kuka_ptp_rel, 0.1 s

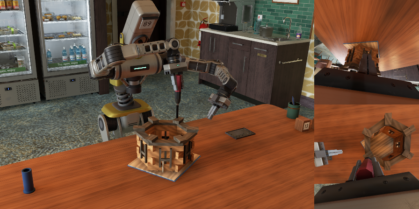R joints 116 7 -87 94 -81 91 -100, 402 56 344, 29 4 -96, 14 -99 0, 30. L joints 67 68 -72 99 116 -68 114, 441 233 167, 5 -63 -77, 100 4 3, 2. Torso joints 392. Base. Camera 1688 -857 827, -80 49 -34, 52 85 1

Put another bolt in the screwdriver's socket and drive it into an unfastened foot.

R: GRIP(0.0)
L: PTP_REL {A1 0.06, A2 -0.25, A3 0.03, A4 0.08, A5 0.04, A6 0.12, A7 0.80}
L: GRIP(0.0)
